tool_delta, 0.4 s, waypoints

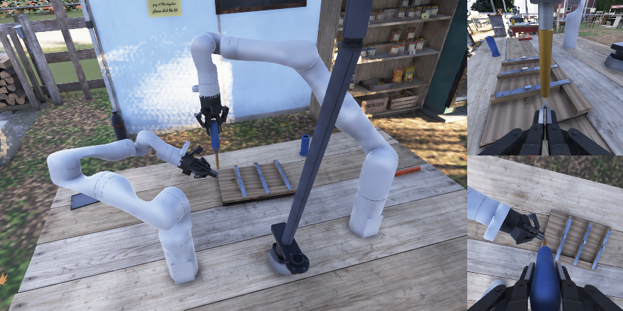R -102 529 973, 1 100 0, 90 -1 44, 32. L -127 746 974, 87 48 -10, -11 -1 -99, 2. Camera 1596, -3 56 83, 100 5 0

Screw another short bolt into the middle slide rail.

R500499520500501500490 L501499499500500500498
